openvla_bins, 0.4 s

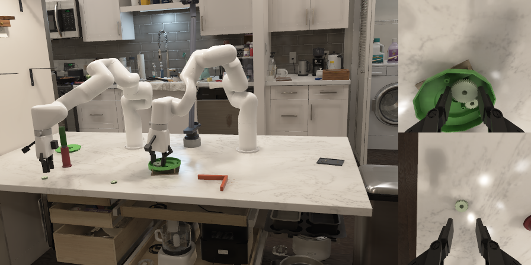R -700 155 1800, 5 97 23, 1 -23 97, 40. L -188 125 1797, -6 96 28, -90 -17 40, 46. Camera 603, -5 -97 -24

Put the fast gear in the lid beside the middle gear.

128 128 128 128 128 128 113 129 130 128 128 128 128 103
